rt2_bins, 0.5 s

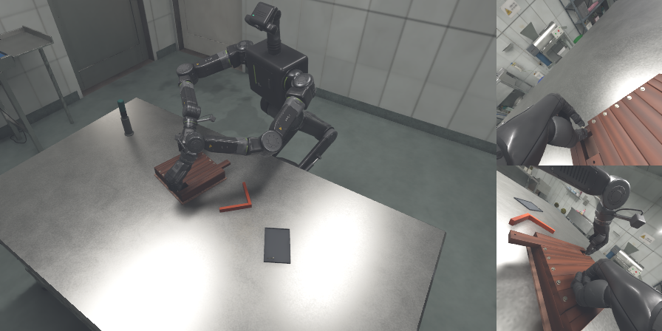R 572 74 36, 22 28 -93, 60 72 36, 0, tips 34 68 98, 21 43 63, 5 40 64, -10 38 59, -22 37 55. L 720 221 58, 0 0 -100, -100 -9 0, 0, tips 15 -37 125, 16 -54 126, 7 -45 69, -10 -42 62, -22 -41 56. Base. Camera 1042 1152 1059, -43 -59 -68, -81 59 1

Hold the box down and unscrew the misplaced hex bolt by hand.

0 128 128 128 128 128 128 255 128 128 128 128 128 128 128 128 128 128 128 128 128 128 128 128 128 128 128 128 128 245 121 139 130 130 118 130 128 128 128 128 128 128 128 128 128 128 128 128
